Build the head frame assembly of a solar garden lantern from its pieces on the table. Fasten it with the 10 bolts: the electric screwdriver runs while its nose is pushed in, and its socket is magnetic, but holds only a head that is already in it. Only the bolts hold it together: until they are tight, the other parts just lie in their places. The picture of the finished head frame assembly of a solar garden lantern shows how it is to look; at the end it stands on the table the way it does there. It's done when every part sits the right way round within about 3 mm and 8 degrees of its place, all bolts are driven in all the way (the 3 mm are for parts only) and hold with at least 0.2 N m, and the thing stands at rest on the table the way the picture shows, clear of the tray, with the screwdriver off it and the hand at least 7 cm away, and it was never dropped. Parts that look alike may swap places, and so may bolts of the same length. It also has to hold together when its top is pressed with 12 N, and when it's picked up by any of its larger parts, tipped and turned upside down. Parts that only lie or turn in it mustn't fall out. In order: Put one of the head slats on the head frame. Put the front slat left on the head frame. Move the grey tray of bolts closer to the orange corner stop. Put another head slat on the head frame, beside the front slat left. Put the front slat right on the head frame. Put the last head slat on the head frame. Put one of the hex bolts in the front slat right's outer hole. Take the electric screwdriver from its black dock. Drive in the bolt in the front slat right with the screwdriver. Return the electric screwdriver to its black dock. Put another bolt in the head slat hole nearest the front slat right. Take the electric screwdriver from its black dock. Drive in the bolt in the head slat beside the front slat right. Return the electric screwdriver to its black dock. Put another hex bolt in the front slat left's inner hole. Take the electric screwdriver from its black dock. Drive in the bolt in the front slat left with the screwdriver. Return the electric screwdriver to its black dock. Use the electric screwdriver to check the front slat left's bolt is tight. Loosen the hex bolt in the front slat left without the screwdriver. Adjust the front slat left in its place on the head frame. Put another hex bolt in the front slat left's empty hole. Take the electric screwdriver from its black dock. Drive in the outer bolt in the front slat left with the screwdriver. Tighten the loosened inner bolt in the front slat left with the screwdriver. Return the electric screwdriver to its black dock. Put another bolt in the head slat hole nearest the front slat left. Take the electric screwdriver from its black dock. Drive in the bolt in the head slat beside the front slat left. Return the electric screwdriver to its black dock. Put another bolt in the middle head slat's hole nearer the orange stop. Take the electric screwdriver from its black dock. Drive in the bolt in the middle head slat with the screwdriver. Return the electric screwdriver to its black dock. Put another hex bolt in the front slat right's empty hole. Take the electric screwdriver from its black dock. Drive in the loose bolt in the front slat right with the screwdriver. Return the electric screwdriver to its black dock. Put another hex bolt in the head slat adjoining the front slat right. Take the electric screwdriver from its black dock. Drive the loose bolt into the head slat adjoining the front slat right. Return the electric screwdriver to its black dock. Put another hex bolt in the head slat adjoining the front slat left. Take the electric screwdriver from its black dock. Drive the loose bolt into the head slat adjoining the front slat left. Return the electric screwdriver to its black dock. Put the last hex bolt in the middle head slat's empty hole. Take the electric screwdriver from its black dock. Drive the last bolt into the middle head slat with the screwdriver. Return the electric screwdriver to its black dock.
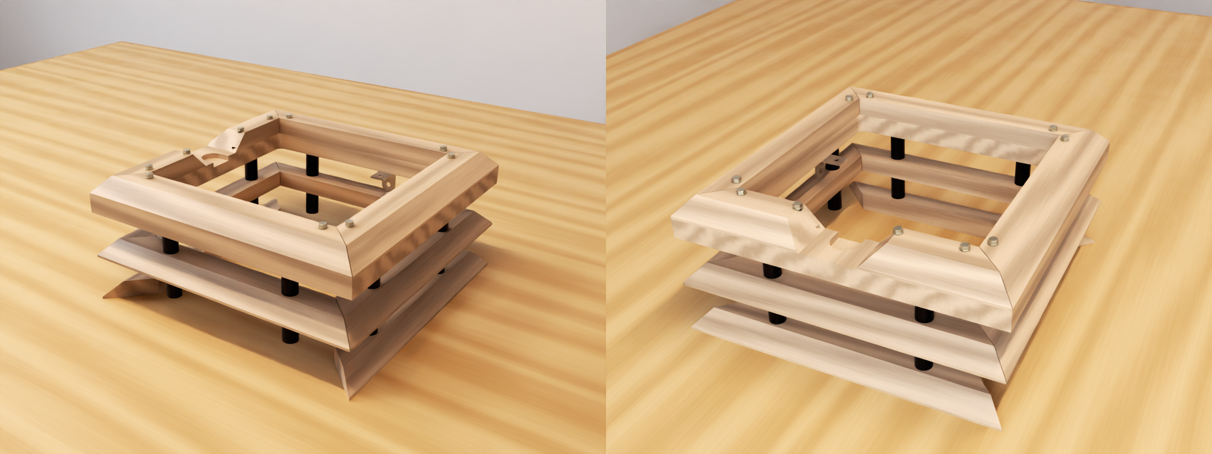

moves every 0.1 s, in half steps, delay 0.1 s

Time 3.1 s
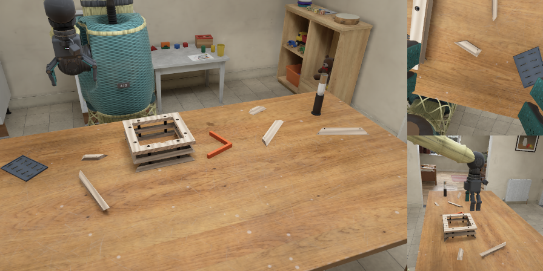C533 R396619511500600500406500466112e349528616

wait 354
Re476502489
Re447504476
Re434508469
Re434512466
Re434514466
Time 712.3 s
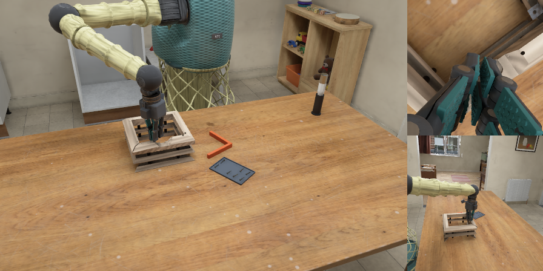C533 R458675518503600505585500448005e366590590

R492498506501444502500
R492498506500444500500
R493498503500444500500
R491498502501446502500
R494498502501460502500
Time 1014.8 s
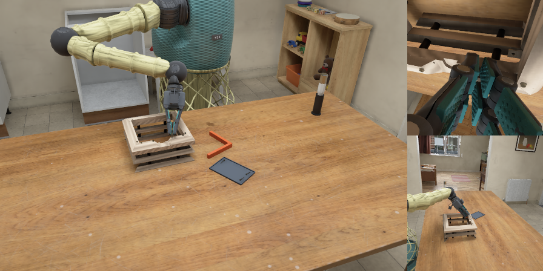C533 R473676527496576436600507503005e360614595

hold
R501500502
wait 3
R501498502500500500506
hold
hold
R500500500
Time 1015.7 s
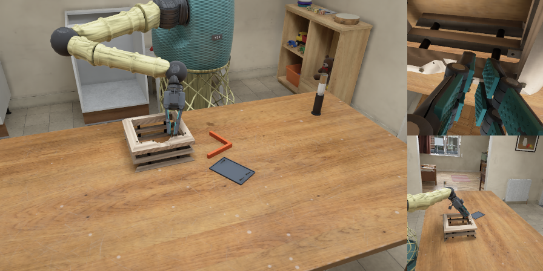C533 R473676527496576436600507503012e360614595

hold
hold
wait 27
R501498502
R501492502
R501484502
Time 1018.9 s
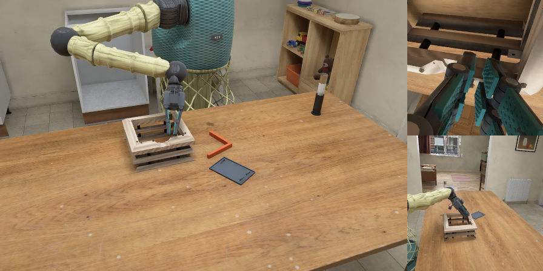C533 R473676527496576436600507503012e360614595

R509472505502500499500
R519462511503500497505
R536468519505502496500
R551480528508502494500
R567486536509502492500e541512462
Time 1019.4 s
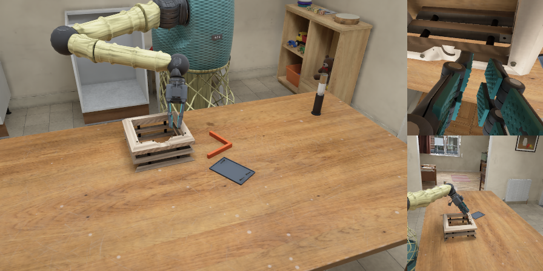C533 R477669530497578437600505502017e362612593

R578486545511502491500
R586486552512504490500
R590482551514504489504e563510451
R591482549514504489500
R591484549514504489500e573512451
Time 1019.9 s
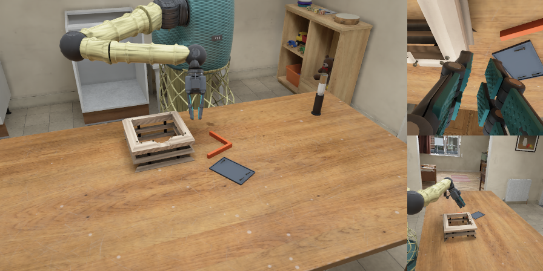C533 R497665541503584446600496500022e376615582

R591484549512502490503
R590482551514502491505e582510455
R590480551513504494500
R588484552513504494503e590510458
R590482551513502494500
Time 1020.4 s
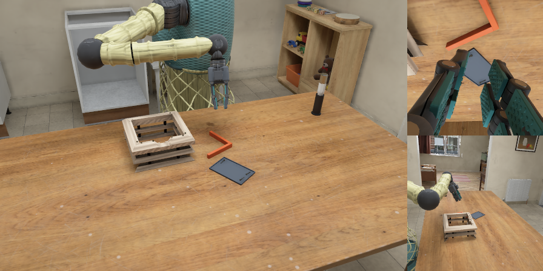C533 R522661555509589456599488495026e397617569

R590482551513502494503e593508466
R591484552513502494500e599510469
R594488553512502496500e601510472
R594486553513504497500e605508477
R592482554513504497505e606504481
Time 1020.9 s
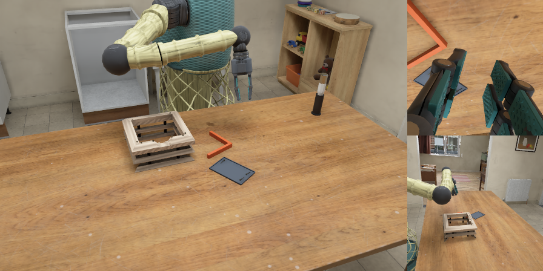C533 R546657568512594467598484491032e423619560

R592484554512502498500
R591484552512502498500e602464487
R591482552512504498500
R592482554510504500505e604482498
R592484554511502501500
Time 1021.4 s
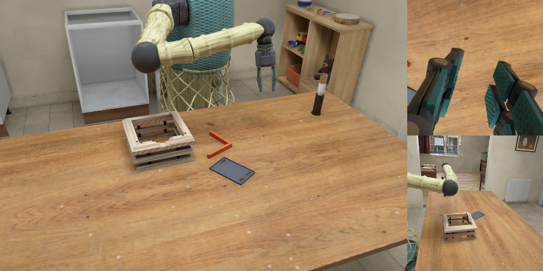C533 R571652582512597477598485486037e452614556

R591488552511502501500e600466506
R590488554511502501503
R591482552510504500505
R594480553510504502500e603488522
R594480550510504502503e605494528
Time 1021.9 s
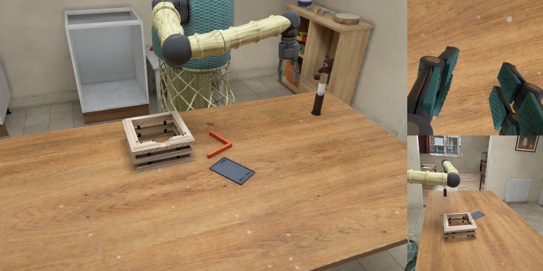C533 R595649597510599487598488482047e480607558

R594482553508504504500e603492532
R591484552507504505500
R590478551507502505500e594454540
R587482550505502503504
R576486546505504503500
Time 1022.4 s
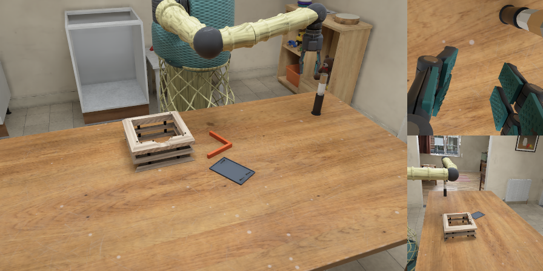C533 R620643610504600494597495478050e508602567

R566492540505504503500e567492538
R558490530504502502500
R550494527504502502500e546500532
R539502523503502500500
R529522517503502500505
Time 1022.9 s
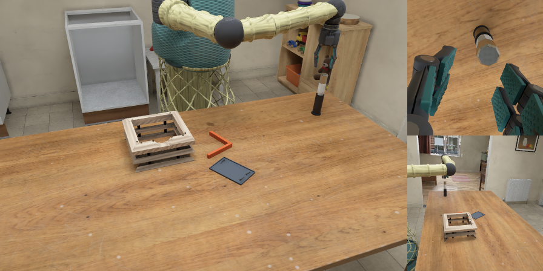C533 R638640620500600499597500475054e527597578

R518540509e515522509
R505560506500500500496
R500570503e497540497
R497576500499500498495
R499570498e495542497
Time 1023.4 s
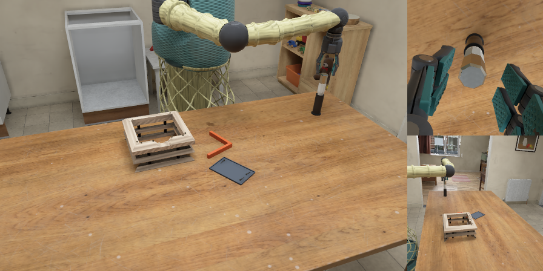C533 R642653623499600500597501474056e531603580

R500560497500500500496
R500552500
R502538499502500499496e497522500
R498530501
R499518498
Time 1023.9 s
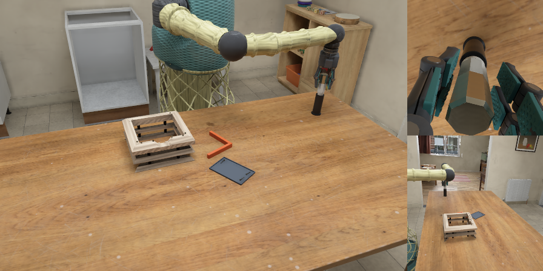C533 R642668623500600500597501474046e530612580

hold
hold
hold
hold
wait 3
R498500501500500500460
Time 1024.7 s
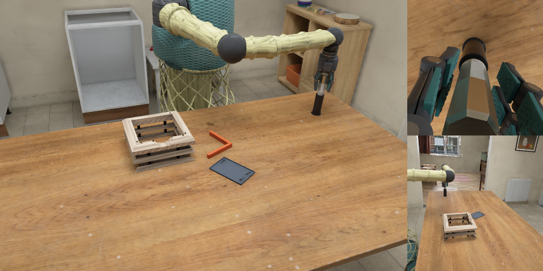C533 R642671622500600501597500474046e530613580

R498500501500500500460
R500500500500500500461
hold
hold
hold
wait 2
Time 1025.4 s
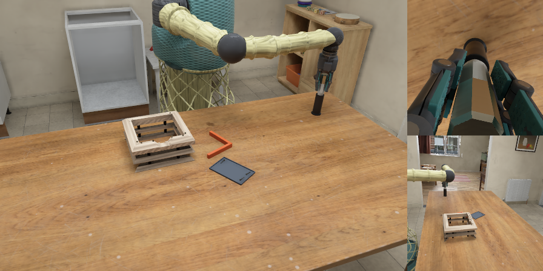C533 R642671623499600501597501474031e530613580

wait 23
R503496500
R503490500
R501474502e500490500
R501454502499500498500
R498434501e502468499
R497418500
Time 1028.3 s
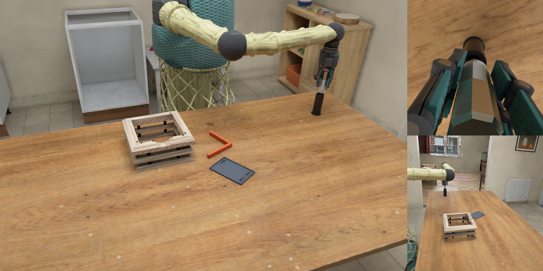C533 R642664623500600500597500474031e530610580

R499408498e503456500
R500406500
R497420500e501458502
R487430493500504500500
R473446483500510500500e476474486
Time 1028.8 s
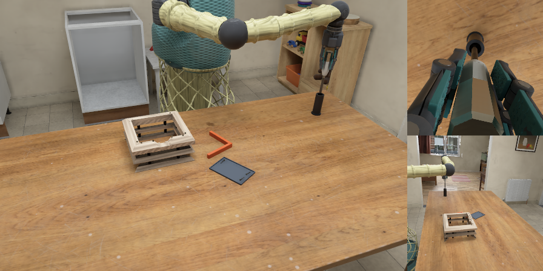C533 R641642623500600500597500474031e530599580

R457468473500516500500
R444486466500520500500e448500467
R435490458500524500500e434476460
R425496455501528502500e423460459
R420492452501530502500
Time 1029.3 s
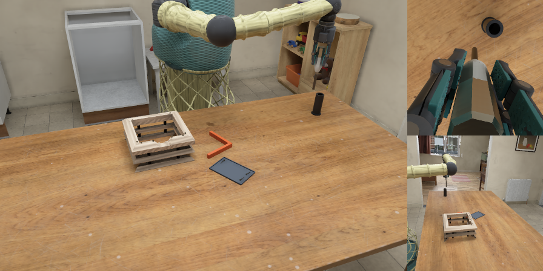C533 R628636614501600500590499457031e518594573

R417498451501530502500e415492461
R417496449501530502500
R417498449501532502500e412502468
R416498450498532501500e412506471
R416496450498530501500
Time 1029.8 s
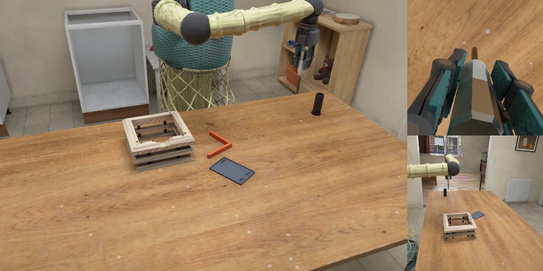C533 R606635601501600500574500433031e494589562

R416494450501530502500e408498479
R417496451501530502500
R417498449501530502500e411504485
R417494449500530500500
R417496451498530501500e408502492
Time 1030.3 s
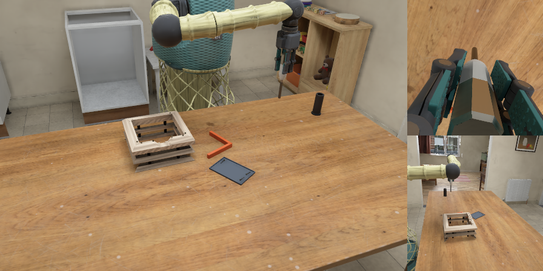C533 R583635587501600500553500415031e470590557

R415496453500530503500
R418496453501530502500e412504499
R421496453500532500500
R419496455500530500500e413504506
R419496450501530502500
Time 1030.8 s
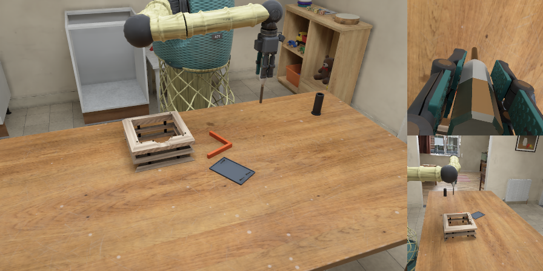C533 R561635574501600500527500404031e445590556

R419494447501530502500e415504512
R420492449498530501500
R420496452498530501500e420504519
R420496452498530501500
R418496453500530500500e422506522
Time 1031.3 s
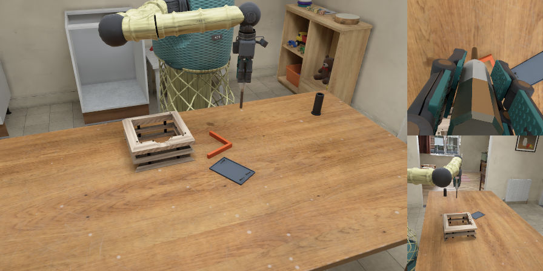C533 R539634561500600500499500400031e421591560

R418494453500530500500
R418498453501530502500e427506528
R418500453501530502500
R417496451498530501500e431508530
R417494451498532501500
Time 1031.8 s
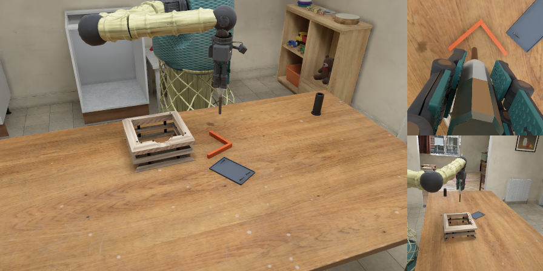C533 R516634547501600501471501404031e401593567

R420498452500532500500e440506531
R421498450500530500500
R421496450498530501500
R421496453498530501500e453506531
R424496456500528500500
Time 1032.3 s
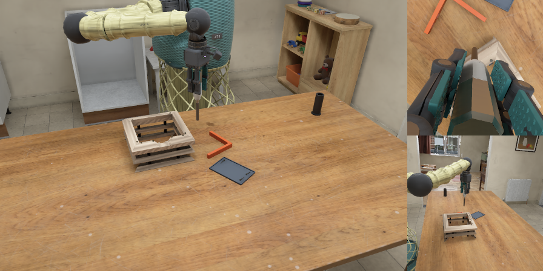C533 R494634534501600500445500417031e384594576

R428496458501526502500
R433494459500524503500
R443500464498522501500e474508519
R452504472498518501500
R464512481500514500500
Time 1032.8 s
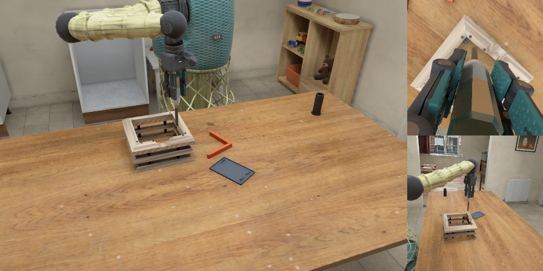C533 R476634523500600500427501431031e374596583

R480522488500508500500
R493522495498504501500
R500516500
R501506502500500500500
hold
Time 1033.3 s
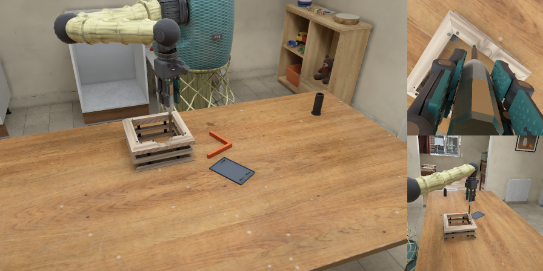C533 R472640521500600500424500435031e371597585

hold
hold
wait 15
R501498502
R504502499
R506506498
